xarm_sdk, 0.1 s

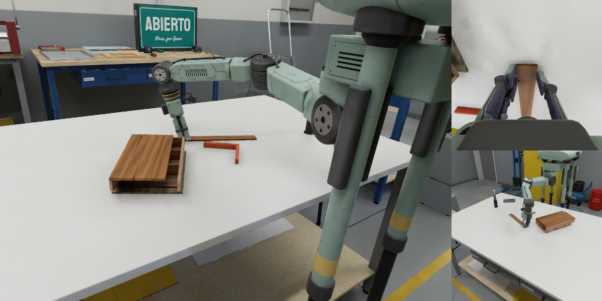R 842 85 24, -10 -25 -96, 93 -37 0, 37. Base. Camera -174 598 460, 75 -53 -40, -56 -83 5
arm.set_servo_cartesian([841.8, 84.8, 23.7, -179.9, 15.8, 68.4])
arm.set_gripper_position(260)
base.move(0.0, 0.0, 0.0)

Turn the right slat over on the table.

arm.set_servo_cartesian([841.3, 83.9, 24.2, -180.0, 15.9, 68.4])
arm.set_gripper_position(367)
base.move(0.0, 0.2, 0.0)
